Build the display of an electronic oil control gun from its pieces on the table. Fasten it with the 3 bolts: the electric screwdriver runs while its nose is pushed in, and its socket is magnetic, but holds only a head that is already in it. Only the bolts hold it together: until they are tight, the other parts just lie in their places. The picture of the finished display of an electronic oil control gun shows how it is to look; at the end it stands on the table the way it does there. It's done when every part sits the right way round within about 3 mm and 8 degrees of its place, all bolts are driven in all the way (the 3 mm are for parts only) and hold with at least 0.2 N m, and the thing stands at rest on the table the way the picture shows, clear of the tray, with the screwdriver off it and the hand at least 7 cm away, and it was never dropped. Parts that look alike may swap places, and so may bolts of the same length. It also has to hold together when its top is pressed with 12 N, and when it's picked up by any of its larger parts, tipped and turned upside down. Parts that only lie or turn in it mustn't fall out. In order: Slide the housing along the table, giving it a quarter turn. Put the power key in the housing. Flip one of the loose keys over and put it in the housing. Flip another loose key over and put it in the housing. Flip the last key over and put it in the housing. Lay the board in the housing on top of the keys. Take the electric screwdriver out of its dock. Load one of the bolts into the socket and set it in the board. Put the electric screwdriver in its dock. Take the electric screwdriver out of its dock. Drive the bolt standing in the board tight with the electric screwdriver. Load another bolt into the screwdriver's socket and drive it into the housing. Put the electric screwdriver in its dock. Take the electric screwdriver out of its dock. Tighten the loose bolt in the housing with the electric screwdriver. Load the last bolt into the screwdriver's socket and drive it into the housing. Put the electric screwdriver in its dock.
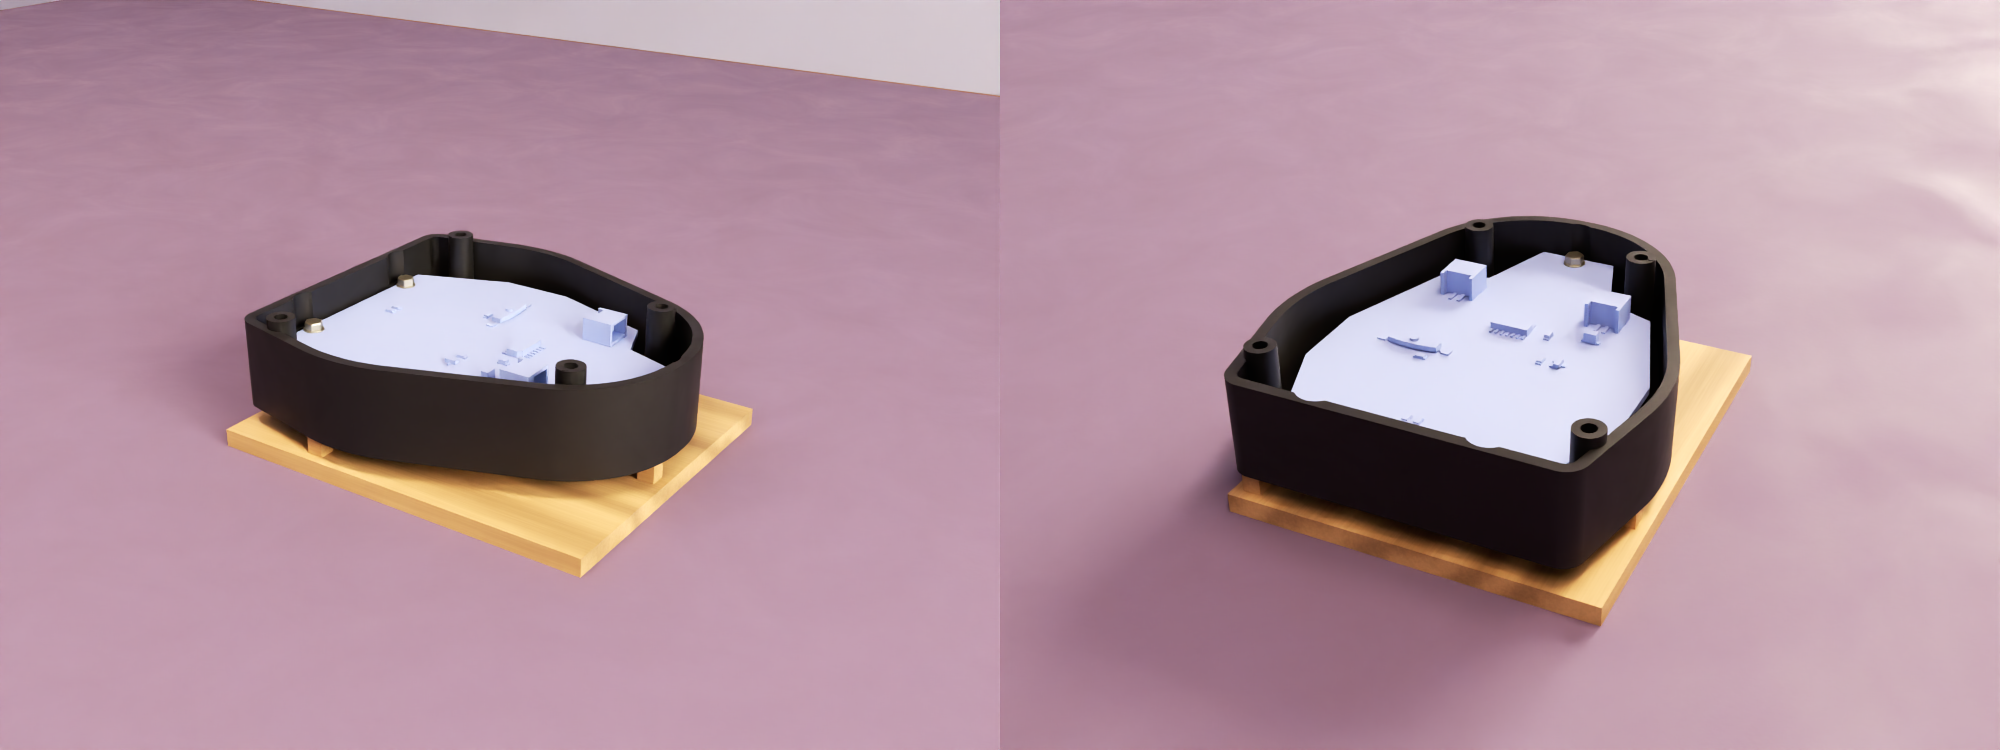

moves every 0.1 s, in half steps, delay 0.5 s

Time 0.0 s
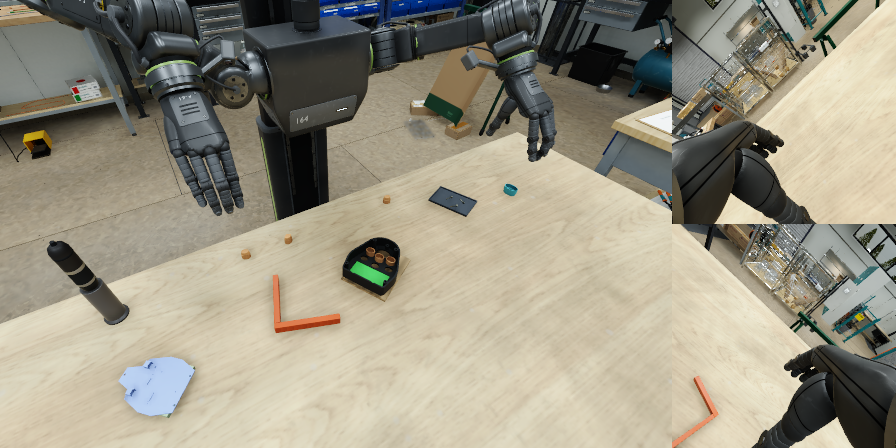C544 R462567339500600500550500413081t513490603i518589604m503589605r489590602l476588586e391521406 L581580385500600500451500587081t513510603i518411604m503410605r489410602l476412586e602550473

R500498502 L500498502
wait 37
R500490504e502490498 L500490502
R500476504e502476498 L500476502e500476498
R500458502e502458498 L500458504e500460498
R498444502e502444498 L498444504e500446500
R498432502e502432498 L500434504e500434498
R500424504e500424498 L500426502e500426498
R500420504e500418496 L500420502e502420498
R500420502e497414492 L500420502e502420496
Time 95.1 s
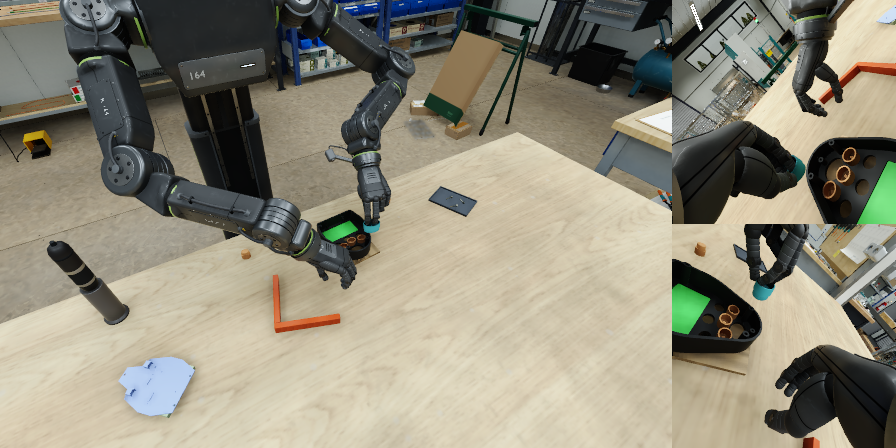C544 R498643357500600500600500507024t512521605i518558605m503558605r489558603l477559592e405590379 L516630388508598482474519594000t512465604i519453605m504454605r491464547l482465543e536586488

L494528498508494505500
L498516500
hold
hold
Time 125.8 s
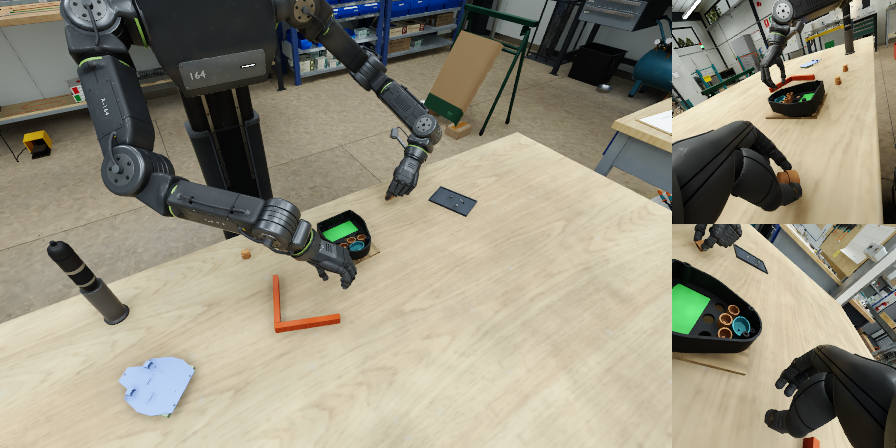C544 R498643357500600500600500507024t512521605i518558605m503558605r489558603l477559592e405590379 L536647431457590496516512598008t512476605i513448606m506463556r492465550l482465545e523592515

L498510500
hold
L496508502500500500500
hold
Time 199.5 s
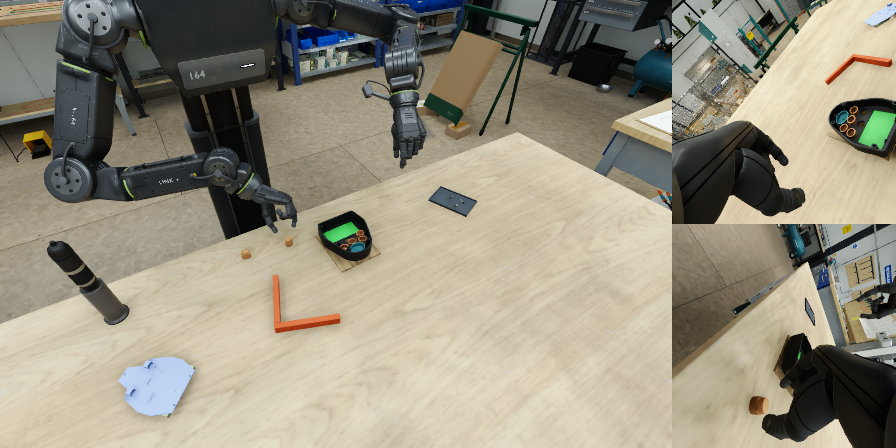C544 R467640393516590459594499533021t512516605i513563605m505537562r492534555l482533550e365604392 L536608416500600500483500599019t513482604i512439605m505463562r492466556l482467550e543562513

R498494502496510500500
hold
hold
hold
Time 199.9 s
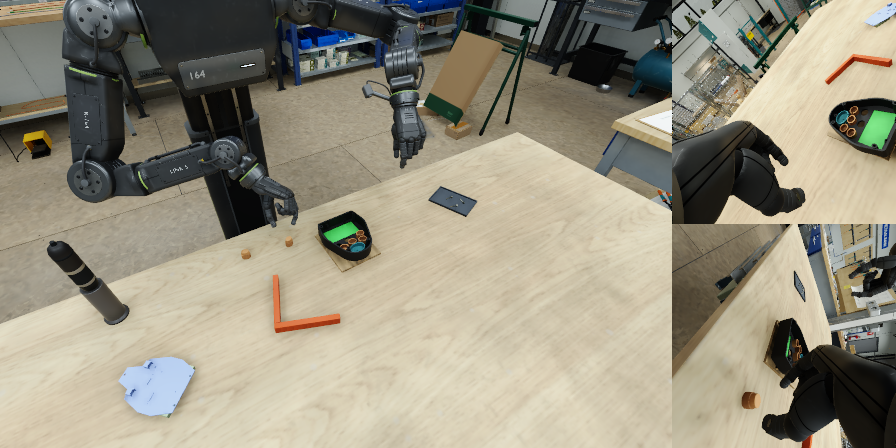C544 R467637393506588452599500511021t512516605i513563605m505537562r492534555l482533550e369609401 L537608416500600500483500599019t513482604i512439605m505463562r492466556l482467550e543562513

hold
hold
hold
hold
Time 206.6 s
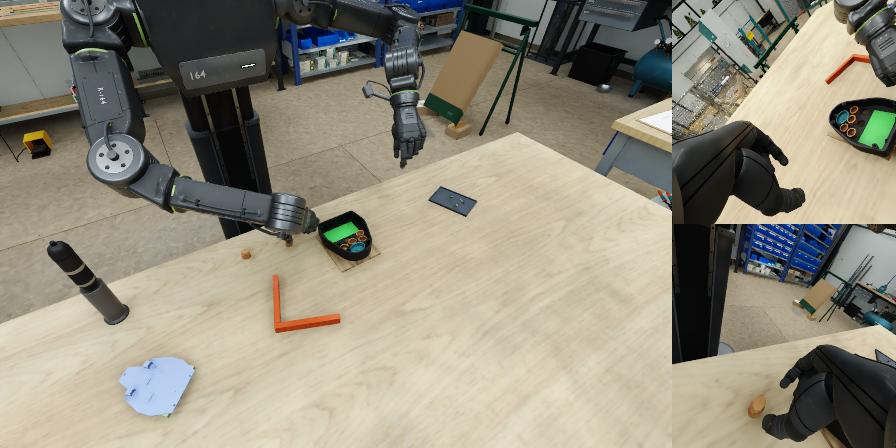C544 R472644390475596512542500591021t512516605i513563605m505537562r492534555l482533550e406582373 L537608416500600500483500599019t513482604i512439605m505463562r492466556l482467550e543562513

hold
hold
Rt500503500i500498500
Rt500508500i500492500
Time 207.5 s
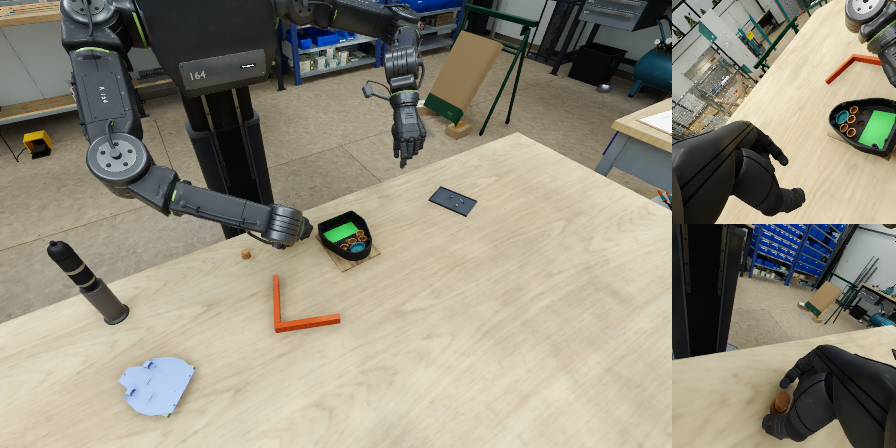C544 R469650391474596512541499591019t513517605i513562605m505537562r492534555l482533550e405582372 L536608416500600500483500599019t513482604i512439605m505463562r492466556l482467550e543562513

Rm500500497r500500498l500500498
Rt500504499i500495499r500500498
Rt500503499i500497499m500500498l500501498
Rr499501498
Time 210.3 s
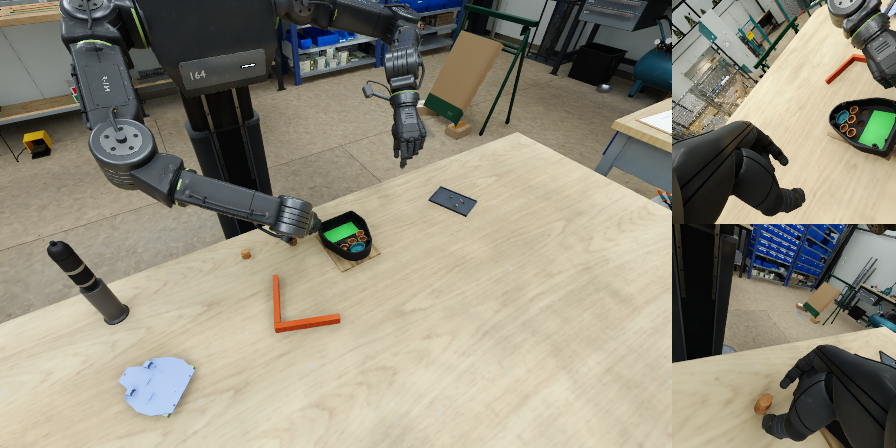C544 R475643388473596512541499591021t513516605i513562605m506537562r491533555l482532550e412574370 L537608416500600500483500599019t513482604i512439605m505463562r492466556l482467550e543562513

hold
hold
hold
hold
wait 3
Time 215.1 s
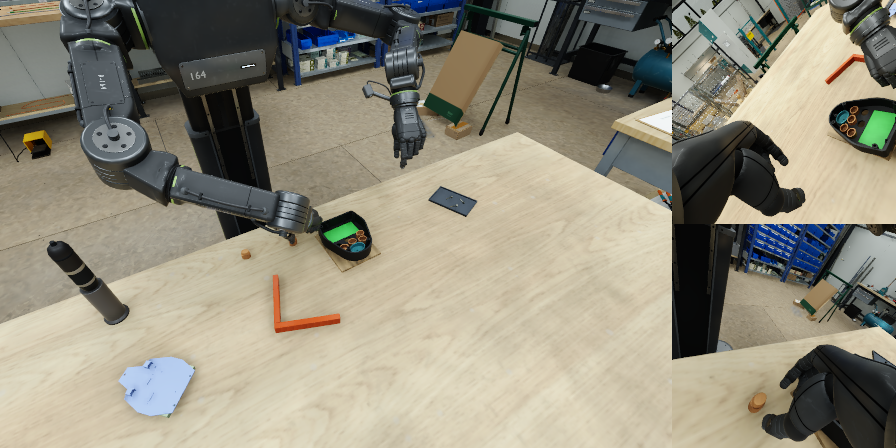C544 R475642388482598507544502590021t513516605i513562605m506537562r491533555l482532550e404573366 L537608416500600500483500599019t513482604i512439605m505463562r492466556l482467550e543562513

R485490509478514467500
R485490509478514467500e448494495
R485490509480514467500
R487492509480514467500
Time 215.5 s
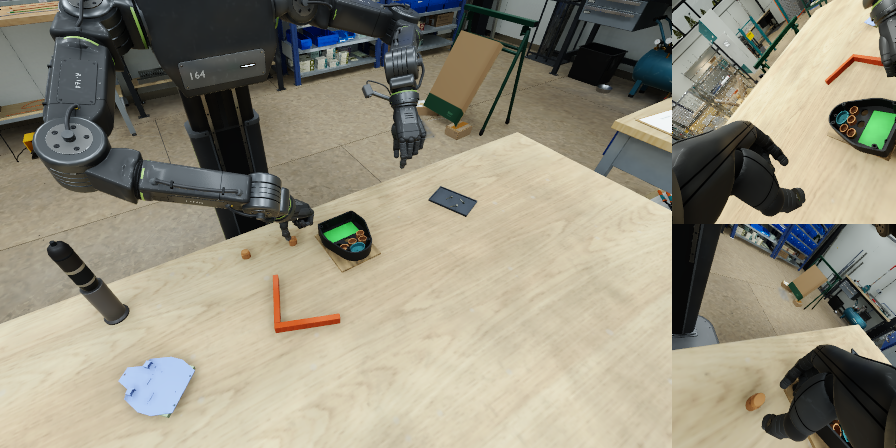C544 R473640389502600495554504584021t513516605i513562605m506537562r491533555l482532550e392570362 L537608416500600500483500599019t513482604i512439605m505463562r492466556l482467550e543562513

R487504509480514469500
R490520507482512473500
R492538505489508483500
R494550504495504492500
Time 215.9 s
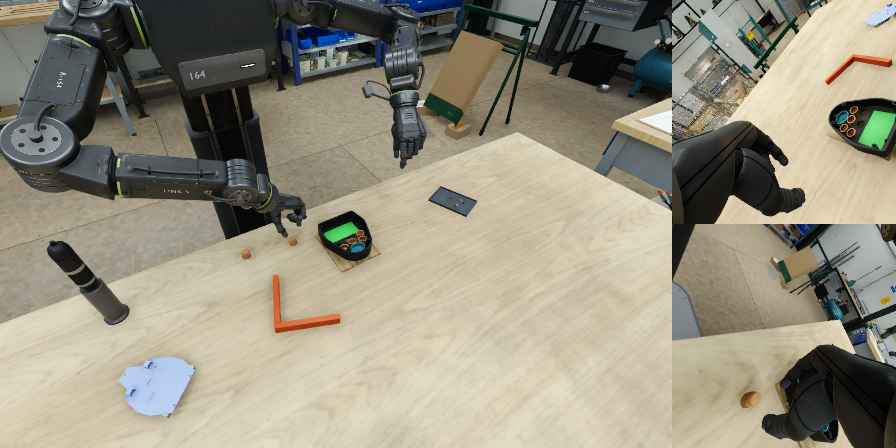C544 R472638390521596480562503579021t513516605i513562605m506537562r491533555l482532550e382569362 L536608416500600500483500599019t513482604i512439605m505463562r492466556l482467550e543562513

R498548502
R498540502
R498530502
R498524502
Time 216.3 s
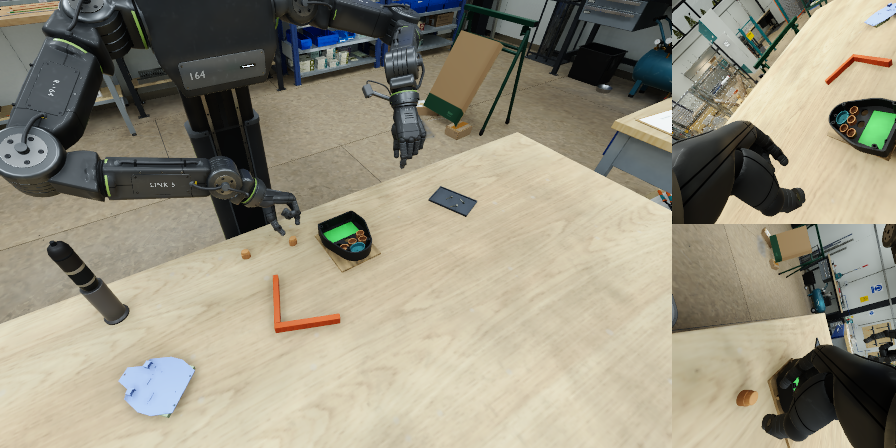C544 R471640391535588467568500573021t513516605i513562605m506537562r491533555l482532550e373578366 L536608416500600500483500599019t513482604i512439605m505463562r492466556l482467550e543562513

R498514502
hold
hold
Rt500504500i500497500
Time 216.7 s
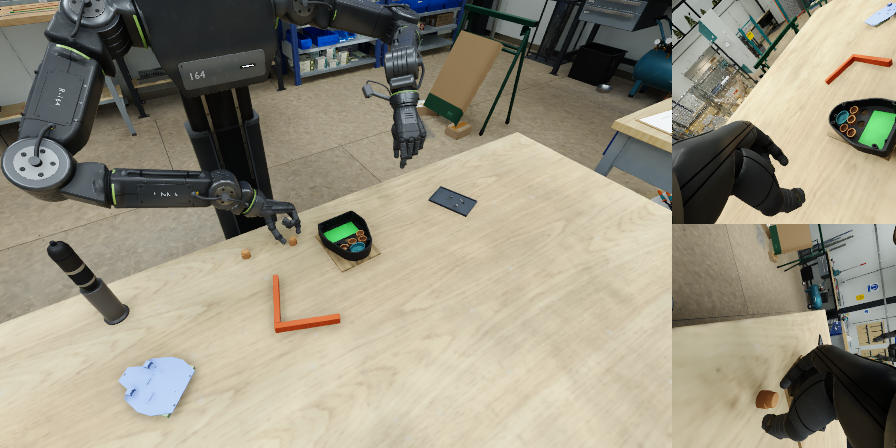C544 R470648391536587466569499572021t513516605i513562605m506537562r491533555l482532550e373582369 L537608416500600500483500599019t513482604i512439605m505463562r492466556l482467550e543562513

Rt500510500i500491500
Rt500506500i500494500
Rt501507499i501494499m500500499r500500499l500501499
Rt500507499i501495499m500500497r500500498l501501498
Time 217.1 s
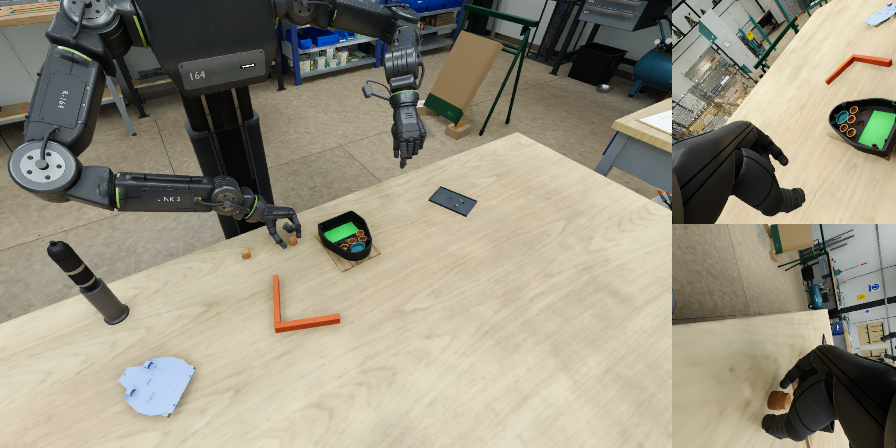C544 R470650391536587466569499572021t513516605i513562605m506537562r491533555l482532550e374583369 L536608416500600500483500599019t513482604i512439605m505463562r492466556l482467550e543562513

Rr500500497
Rt500505499i500495499m500500497l500500498
Rt500505499i500494499m500500497r500500498l500500498
Rr500501498
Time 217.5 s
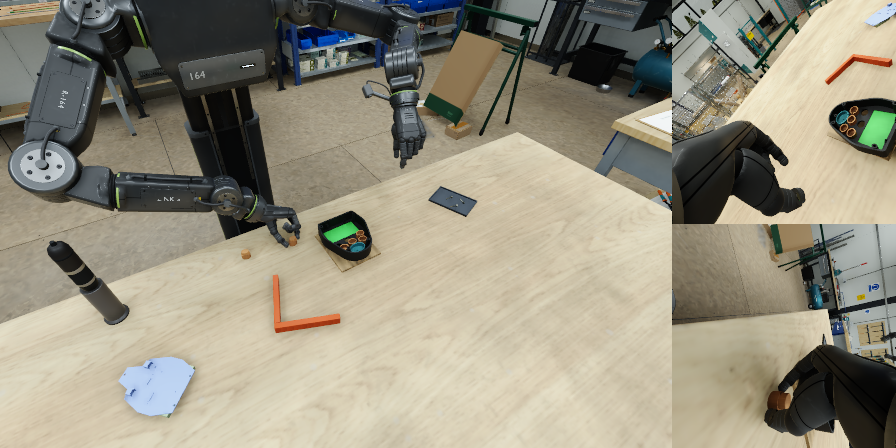C544 R470650391536587466569499572011t513523605i513556605m506537562r491533555l482533550e374583369 L536608416500600500483500599019t513482604i512439605m505463562r492466556l482467550e543562513

Rm500500498l500501498
Rt501506498r500501498
hold
hold
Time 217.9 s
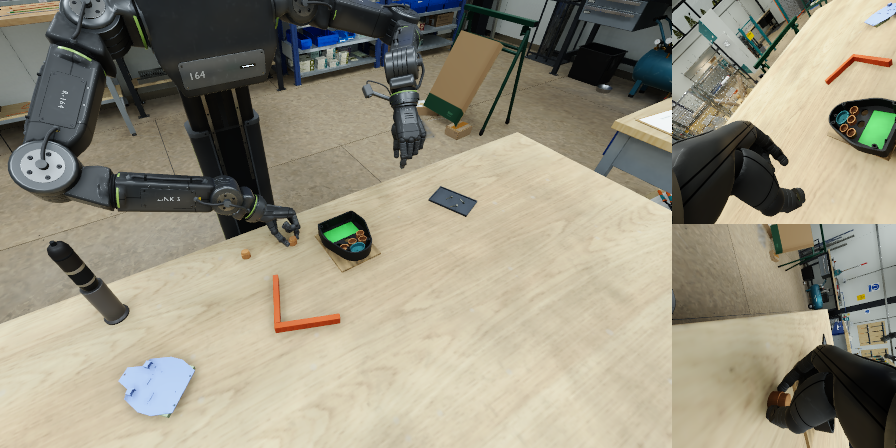C544 R470650391536587466569499572008t513525605i513555605m506537559r491533552l482533547e374583369 L536608416500600500483500599019t513482604i512439605m505463562r492466556l482467550e543562513

Rm500500499
Rt500505499i501494498
R498492500502502500500
R498484500506504502500
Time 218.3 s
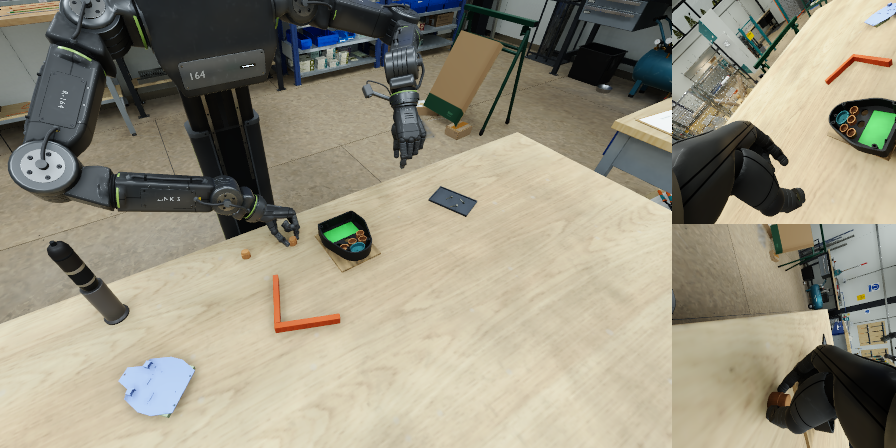C544 R470650391536587466569499572008t513525604i513555605m506537556r491535550l482534545e374583369 L536608416500600500483500599019t513482604i512439605m505463562r492466556l482467550e543562513

R500480498514508507500
R500484496523514512500t500506499i501495499
R502490496531518516500
R502492496535520516500
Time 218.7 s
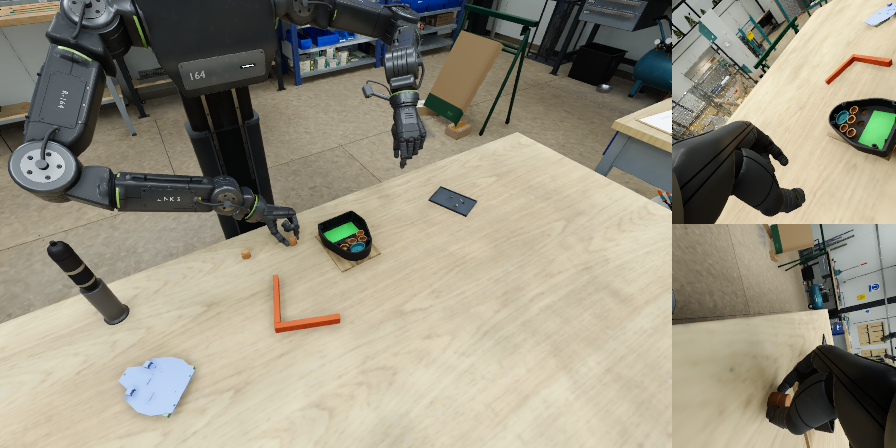C544 R470650391536587466569499572008t513525604i513554605m506537556r491535550l482534545e374583369 L536608416500600500483500599019t513482604i512439605m505463562r492466556l482467550e543562513

R502492496535520516500
R500494496535520516500
R500494496533520516500
R500494496533520516500
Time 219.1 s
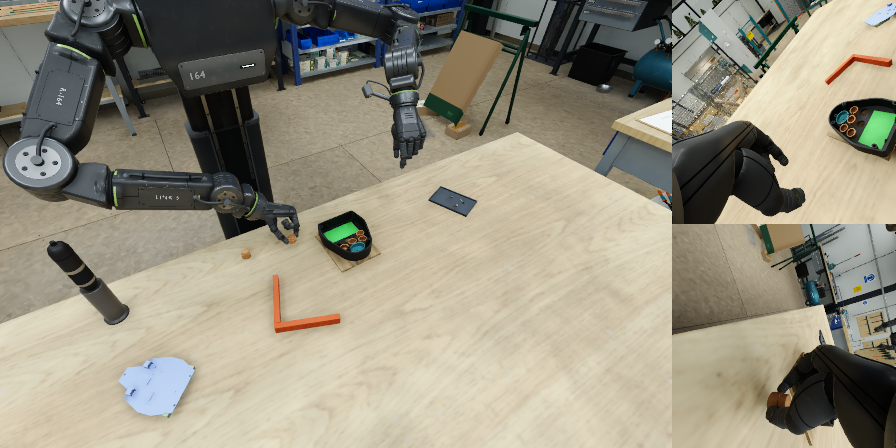C544 R471647391529592475575495566008t513525605i513554605m506537556r491535550l482534545e375580367 L536608416500600500483500599019t513482604i512439605m505463562r492466556l482467550e543562513

R500496496535520516500
R500498496535522516500
R500500496535522516500e512500501
R500500496535520516500
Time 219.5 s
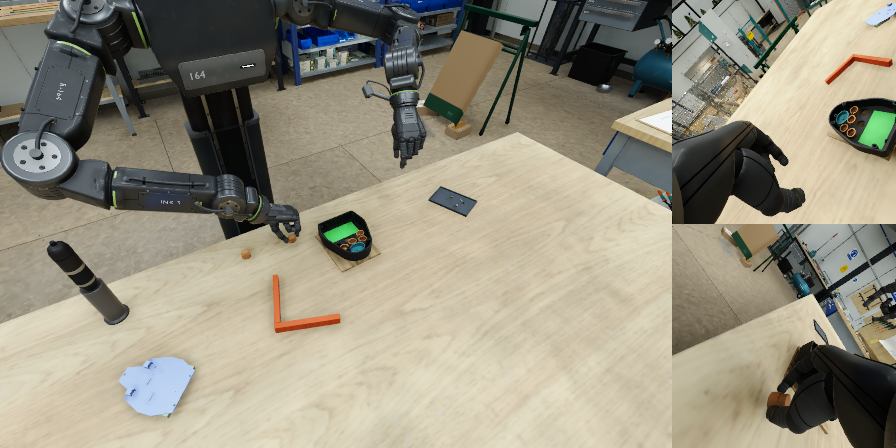C544 R471647390516598493583490555008t513525605i513554605m506537556r491535550l482534545e379577365 L537608416500600500483500599019t513482604i512439605m505463562r492466556l482467550e543562513

R500502496533520516500
R500504496533520516500
R498504496533520516500
R498504496535520516500
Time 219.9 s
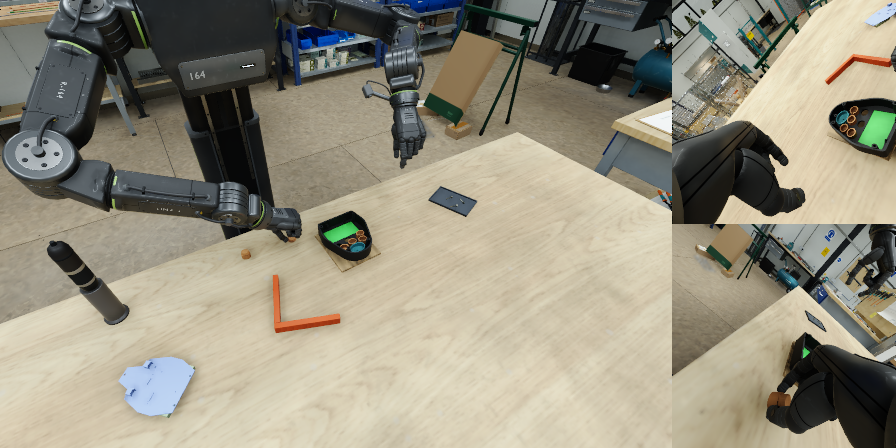C544 R471647390506599513590489541008t513525605i513554605m506537556r491535550l482534545e381576365 L537608416500600500483500599019t513482604i512439605m505463562r492466556l482467550e543562513

R498506496535520516500
R498506496533520516500t501505499
R498508498527518514500
R498508498521514511500
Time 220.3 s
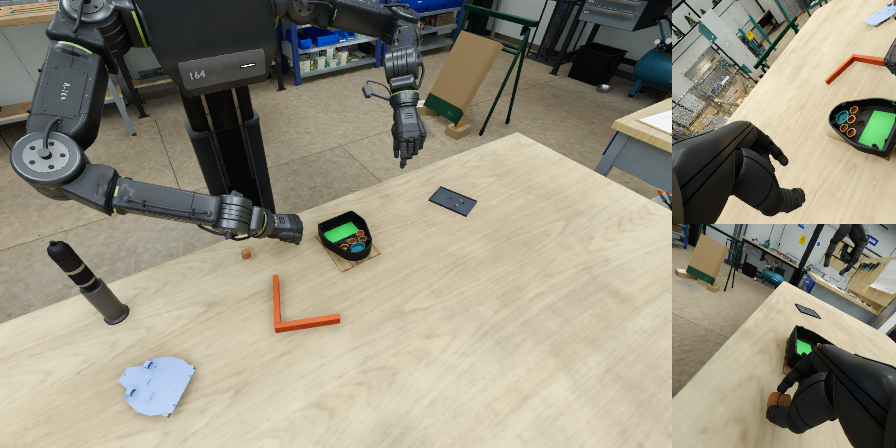C544 R471647390499594533596491528008t513525605i513554605m506537555r491535550l482534545e382578366 L537608416500600500483500599019t513482604i512439605m505463562r492466556l482467550e543562513

R498510500
R498512500506504502500
hold
hold
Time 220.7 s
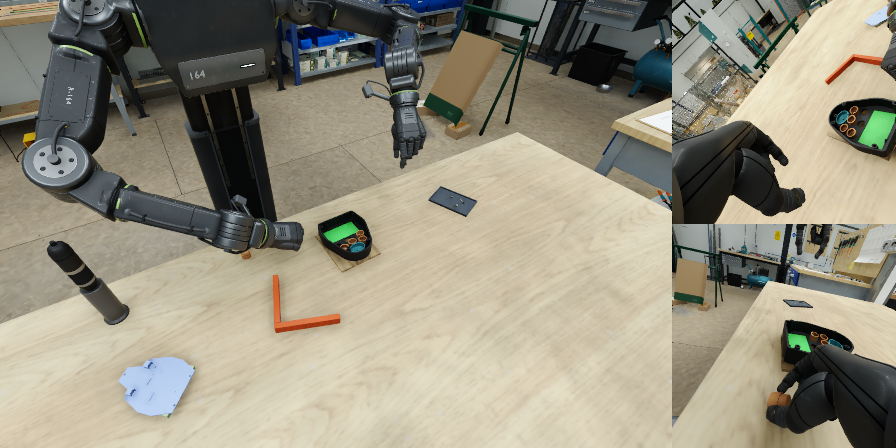C544 R471648390495585552599497515008t513525605i513554605m506537555r491535550l482534545e383582368 L537608416500600500483500599019t513482604i512439605m505463562r492466556l482467550e543562513

R498504502
hold
Rt499506498
hold
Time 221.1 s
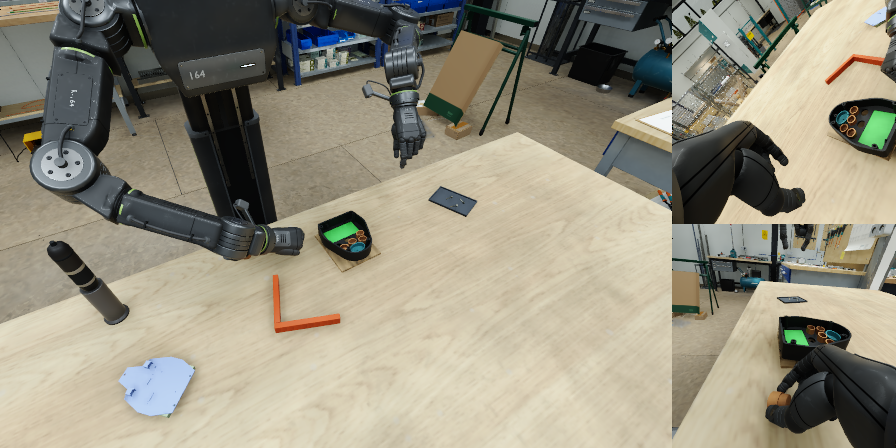C544 R471649390495582557599499511008t514525605i513554605m506537555r491535550l482534545e384583369 L536608416500600500483500599019t513482604i512439605m505463562r492466556l482467550e543562513

hold
hold
Rt500503499i500497499
Rt500500501i500499500
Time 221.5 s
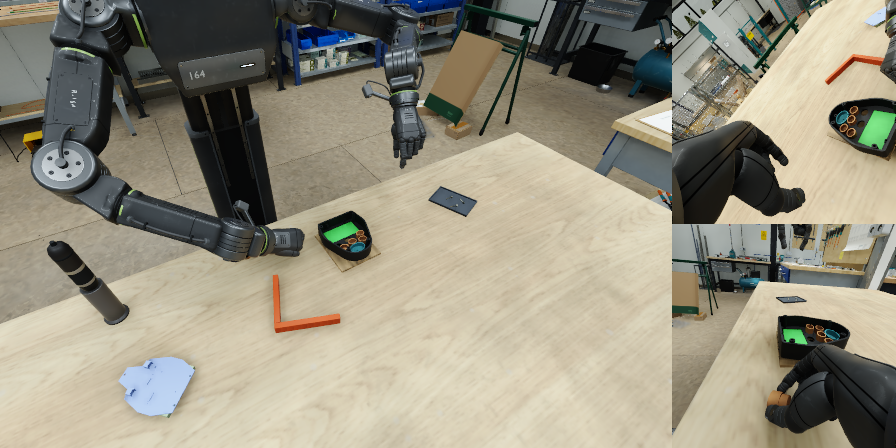C544 R471650389495582557599499510008t514525605i513554605m506537555r491535550l482534545e384583369 L536608416500600500483500599019t513482604i512439605m505463562r492466556l482467550e543562513

Rt500499500i500501500
Rt500499500i500502500
Rt500498500i500503500
Rt500497500i500503500
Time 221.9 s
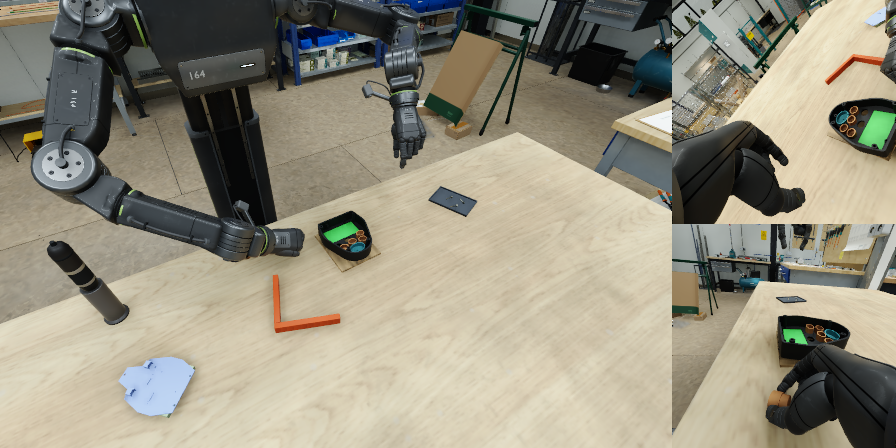C544 R471650389495582557599499510008t513525604i513554605m506537555r491535550l482534545e384583369 L536608416500600500483500599019t513482604i512439605m505463562r492466556l482467550e543562513

Rt500493500i500506500m500500503r500500502l500500501
Rm500500505r500499504l500500502
Rl500499504
Rm499500504r500500503
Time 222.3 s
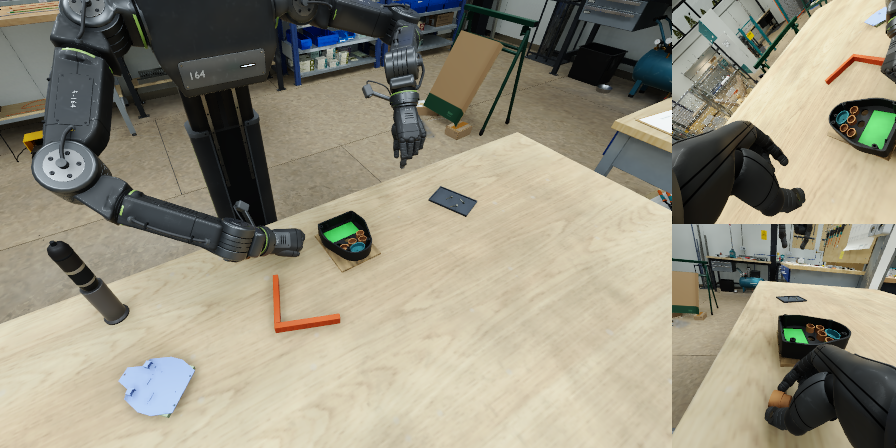C544 R471650390495582557599499511011t513523605i513557605m506537555r491535550l482534545e384584369 L537608416500600500483500599019t513482604i512439605m505463562r492466556l482467550e543562513

R498492502498500500500r500500502
R498480502492500499500r500500502l501499502
R498474502482500499500e493464478
R498474504470500498500
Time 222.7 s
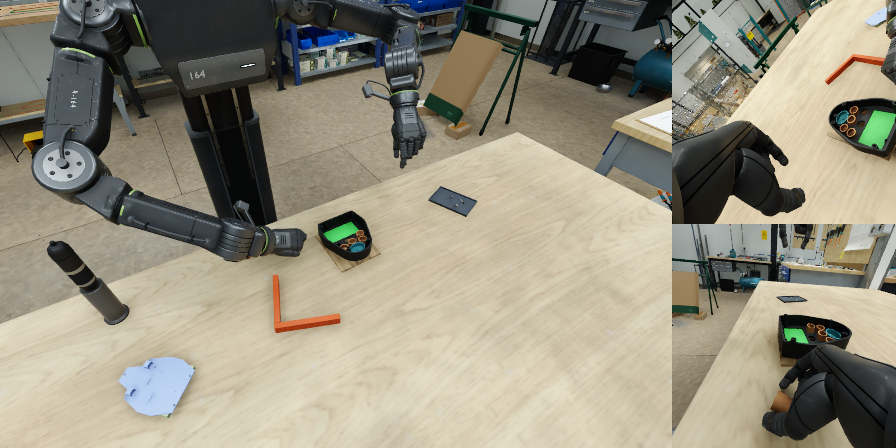C544 R471650390495582557599499511020t513517605i513562605m506537560r491534553l482534547e384584369 L537608416500600500483500599019t513482604i512439605m505463562r492466556l482467550e543562513

R498478506462500496500t499500500
R497480508458500495500
R497480510458500495500
R495480510458498495500
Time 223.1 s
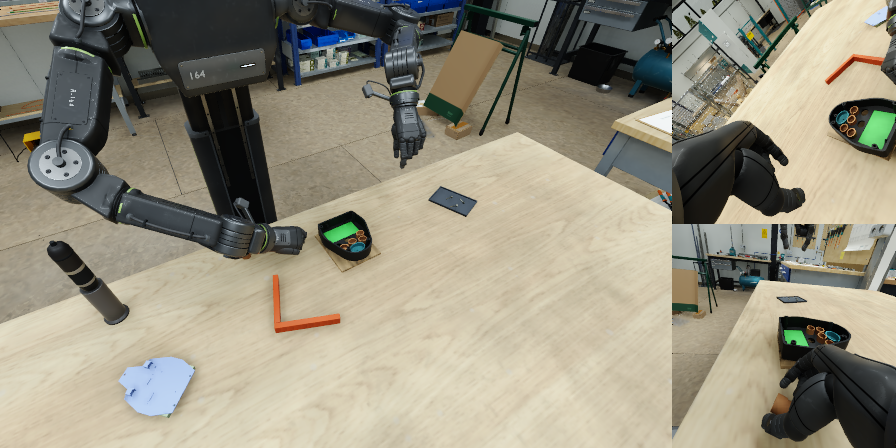C544 R471648390495585553599499511021t513516605i513563605m505536562r491534555l482533550e383581367 L537608416500600500483500599019t513482604i512439605m505463562r492466556l482467550e543562513

R497482510456498495500
R497482510456498495500
R499482508456500493500
R497482508456500493500
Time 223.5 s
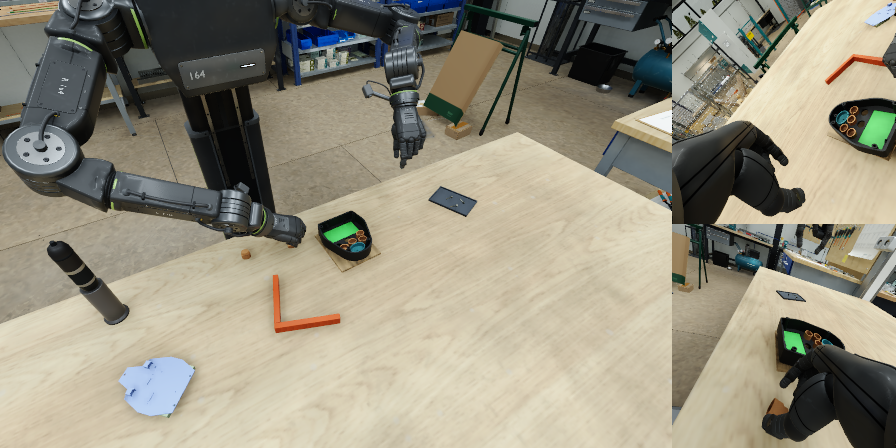C544 R471645390497595531599500510021t512516605i513563605m505536562r491534556l482532550e383571362 L536608416500600500483500599019t513482604i512439605m505463562r492466556l482467550e543562513

R497484508456502495500
R497484508454500495500e507522510
R500484506454500495500
R499486508454500495500
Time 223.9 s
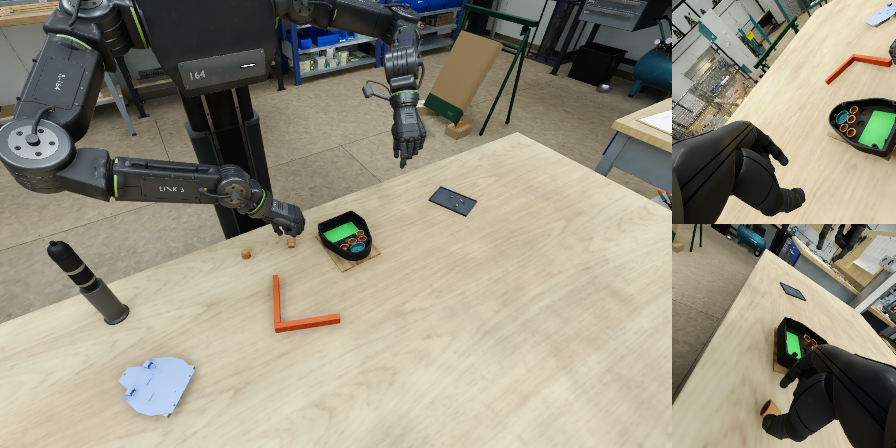C544 R471642391500600505599500512021t512516605i513563605m505536562r491534556l482532550e382571363 L536608416500600500483500599019t513482604i512439605m505463562r492466556l482467550e543562513

R497486508456500495500
R497486508458500495500
R498488506466500496500
R498492504478500497500
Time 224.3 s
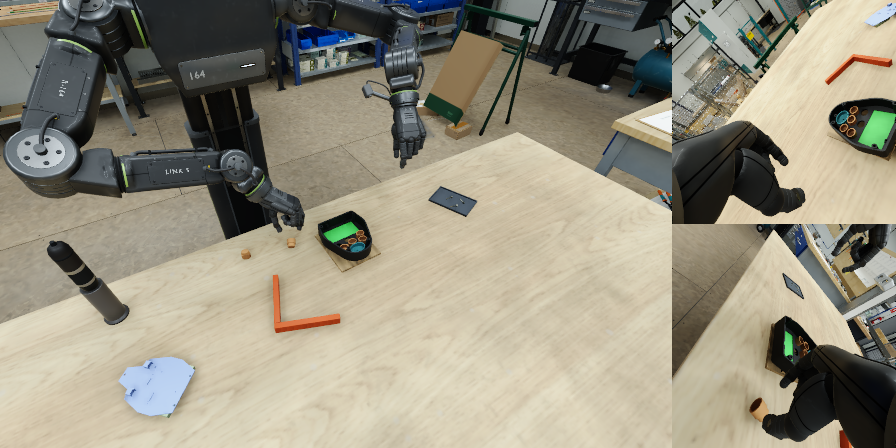C544 R471639391503597478599500511021t512516605i513563605m505536562r491534556l482532550e382576365 L536608416500600500483500599019t513482604i512439605m505463562r492466556l482467550e543562513

hold
hold
hold
hold
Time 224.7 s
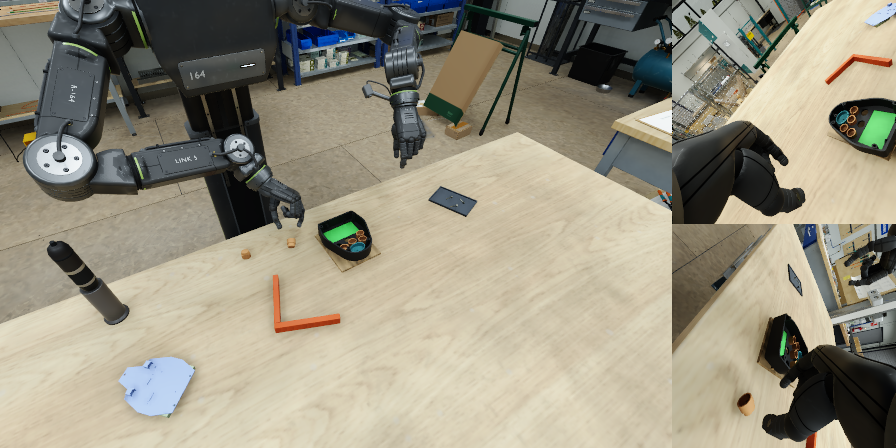C544 R471636391505589454599500511021t512516605i513563605m505536562r491534556l482532550e385580367 L537608416500600500483500599019t513482604i512439605m505463562r492466556l482467550e543562513

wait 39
R498502500
R496514500
R494530502500498500500
R492544501e495512508
R492552499500498500500
R494546500
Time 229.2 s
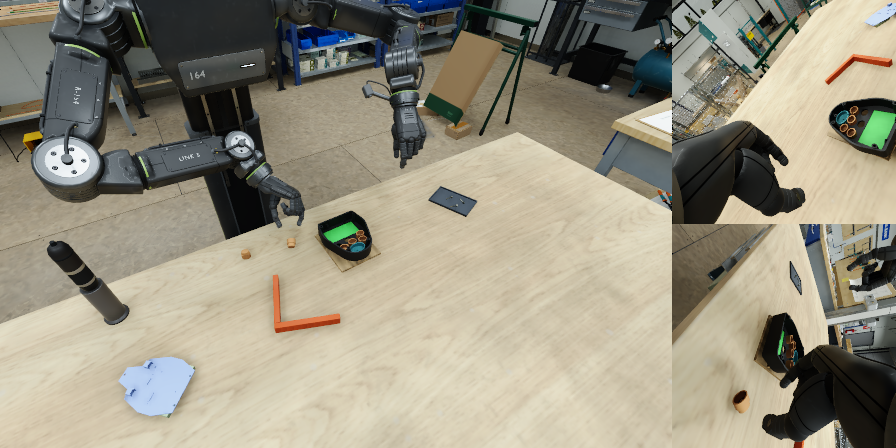C544 R471636391506587450599500511021t512516605i513563605m505536562r491534556l482532550e385581367 L537608416500600500483500599019t513482604i512439605m505463562r492466556l482467550e543562513

R494538500500498500500
R496528502
R496522500
R498514500
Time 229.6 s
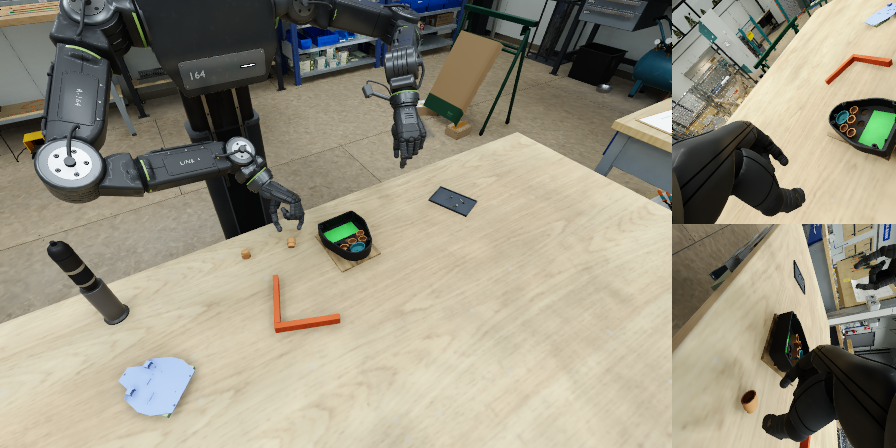C544 R470642391506587450599500512021t512516605i513563605m505536562r491534556l482532550e385583369 L537608416500600500483500599019t513482604i512439605m505463562r492466556l482467550e543562513

hold
R498500502
Rt500503500i499498500
Rt500509500i499493500
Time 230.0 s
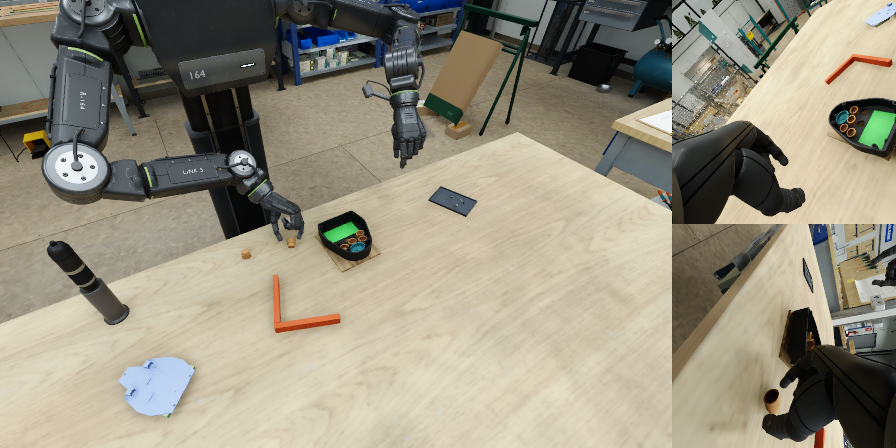C544 R470649391506587450599500513021t512516605i513563605m505536562r491534556l482532550e384585371 L537608416500600500483500599019t513482604i512439605m505463562r492466556l482467550e543562513

Rt500512500i500489500
Rt500502500i500498500
Rt501506499i501494499m500500498r500500498l500500498
Rt501505498m500500497
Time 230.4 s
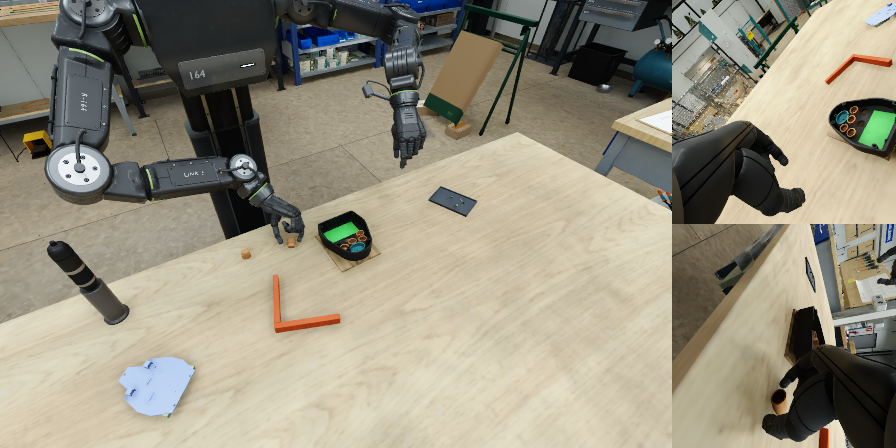C544 R470650391506587450599500513020t512517605i513562605m505536562r491534556l482532550e384586371 L537608416500600500483500599019t513482604i512439605m505463562r492466556l482467550e543562513

Rt501507499i501493499r500500497l500500498
Rm500500497l500500498
Rt500505499r500500498
Rm500500498r500500498l500501498
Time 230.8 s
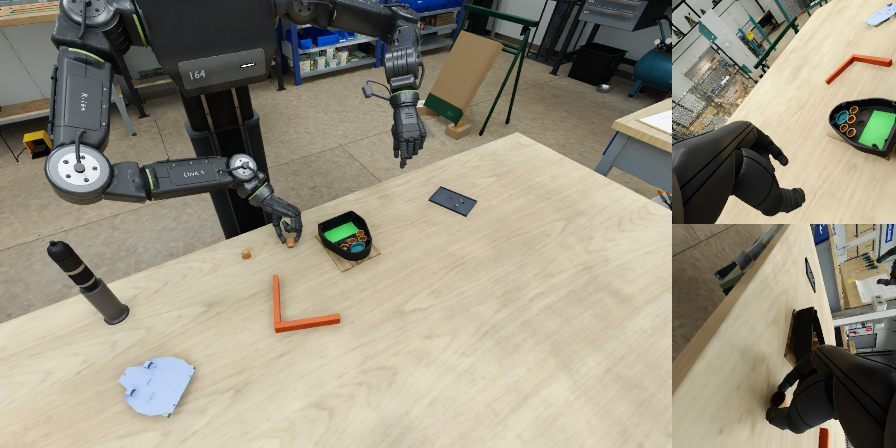C544 R470650391506587450599500513010t512524605i513556605m505537562r491534555l482532550e384586371 L537608416500600500483500599019t513482604i512439605m505463562r492466556l482467550e543562513

Rm500500498
Rt500506498r500501498
Rl500501499
hold
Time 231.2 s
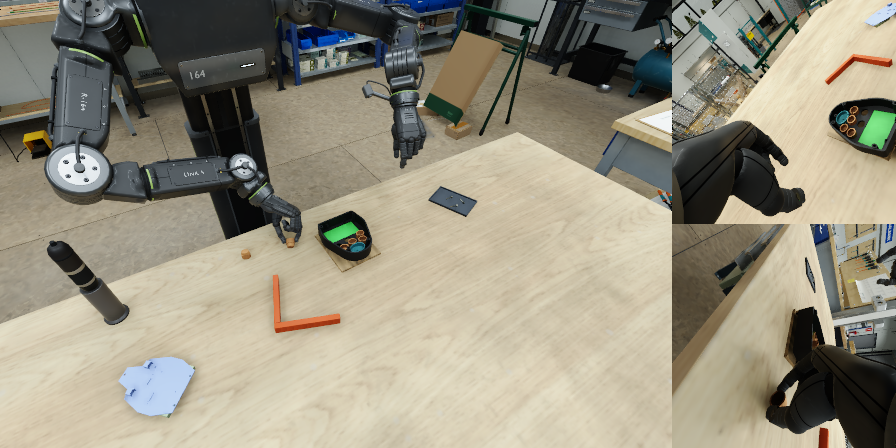C544 R470650391507587450599500513008t513525605i513555606m505537558r492534552l482533547e384586371 L537608416500600500483500599019t513482604i512439605m505463562r492466556l482467550e543562513

Rr500501499
R498494500502502498500
R498486500504504496500t501505499
R498482500508510493500
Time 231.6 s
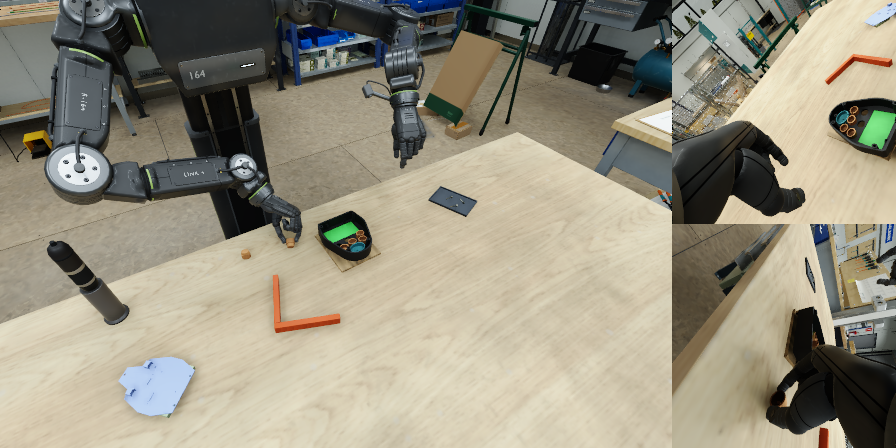C544 R470650391506587450599500513008t512525604i513555606m505537556r492534550l482534545e384586371 L537608416500600500483500599019t513482604i512439605m505463562r492466556l482467550e543562513

R498484498517520489500
R496490498521526485500
R496492498525530484500
R496494498525530484500e479514511
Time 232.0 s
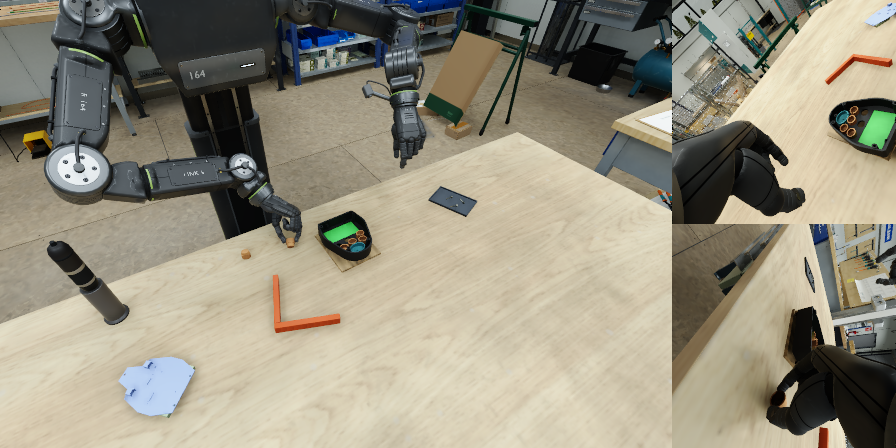C544 R470649391507587451599499512008t512525604i513555606m505537556r492535549l482534545e384586371 L537608416500600500483500599019t513482604i512439605m505463562r492466556l482467550e543562513

R496494496525530484500
R498494496525532484500
R498496498525532482500
R496496498525532482500
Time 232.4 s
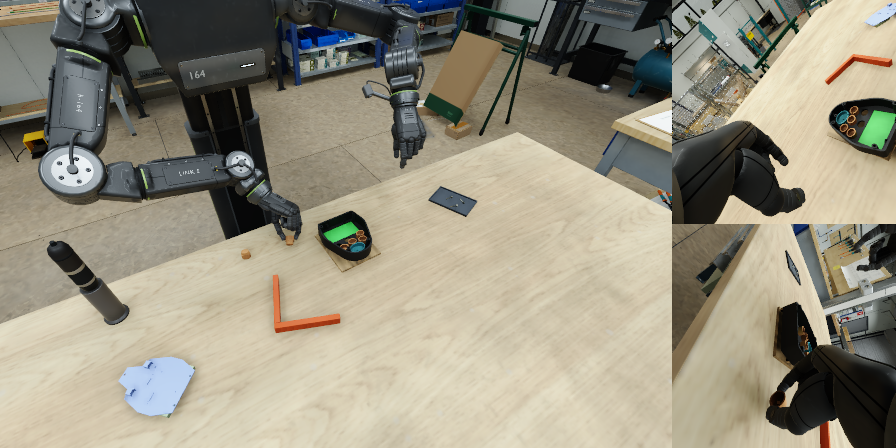C544 R470647391507592461600491497009t513525604i513555606m505537556r492535549l482534545e380588372 L537608416500600500483500599019t513482604i512439605m505463562r492466556l482467550e543562513

R496496500525530482500
R496494498525530484500
R496496498525530484500e483512515
R496496498525532484500
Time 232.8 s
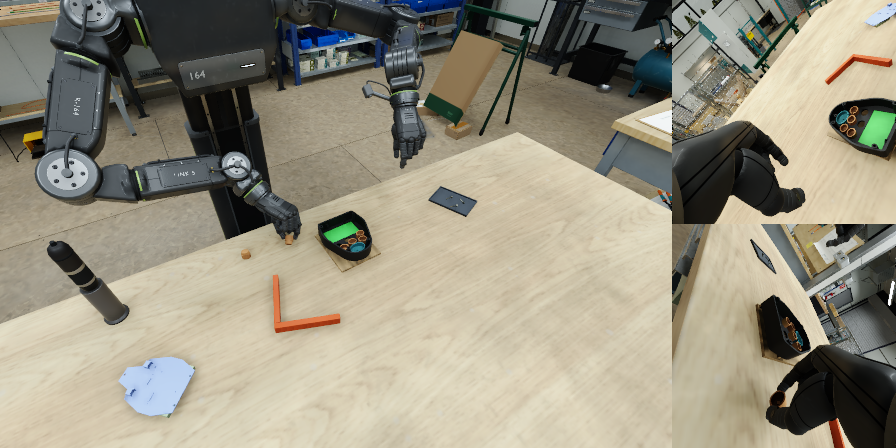C544 R470646391511596474596483476009t513525604i513555606m505537556r492535549l482534545e376590375 L537608416500600500483500599019t513482604i512439605m505463562r492466556l482467550e543562513

R496498498525532482500
R496500498525532482500
R496500498525530484500
R494502498525530484500
